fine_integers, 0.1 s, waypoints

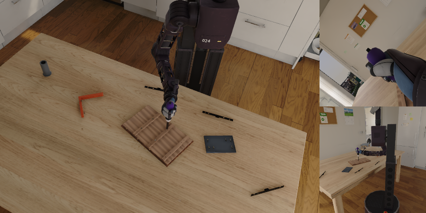R 438 -165 206, 83 55 11, 54 -84 9, 0, tips 31 55 85, 16 28 61, 5 27 61, -7 24 57, -19 27 49. Base. Camera 1175 -294 1208, -62 4 -79, 0 100 6
43799,-16502,20648,-17752,-6202,-20401,0,3099,5495,8524,1636,2828,6136,463,2717,6132,-728,2392,5696,-1862,2711,4922,0,0,0

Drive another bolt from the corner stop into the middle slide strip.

43762,-16497,20262,-17875,-6315,-20327,0,2862,6011,8236,1744,3836,4372,520,3814,4628,-819,3583,4697,-1665,3609,4322,4,2,4
